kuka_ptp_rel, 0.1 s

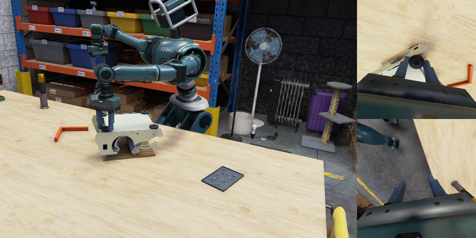R joints 114 50 -97 111 -71 95 -55, 408 -202 243, 0 -1 -100, 90 44 0, 58. L joints 92 49 -89 52 -91 93 40, 568 455 143, 0 0 -100, 61 -79 0, 38. Torso joints 315. Base. Camera 870 1497 579, -48 -80 -35, -87 50 6

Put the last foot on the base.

L: PTP_REL {A1 -0.16, A2 -0.22, A3 -0.01, A4 -0.62, A5 -0.02, A6 -0.18, A7 -0.40}
L: GRIP(0.9)
